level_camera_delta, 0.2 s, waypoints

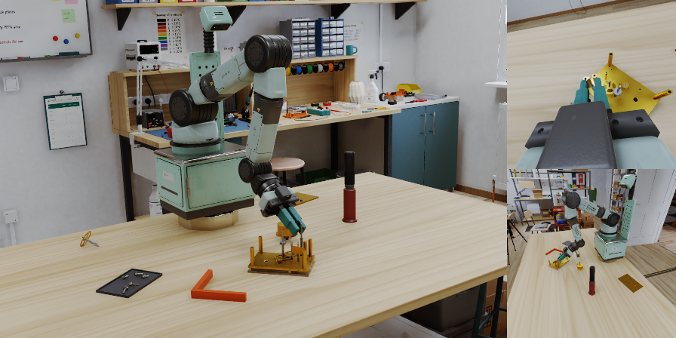R 97 533 1582, 48 58 -66, -80 -1 -59, 13. Camera 624, -1 23 97, 100 4 0

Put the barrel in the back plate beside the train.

R495490505501501499504
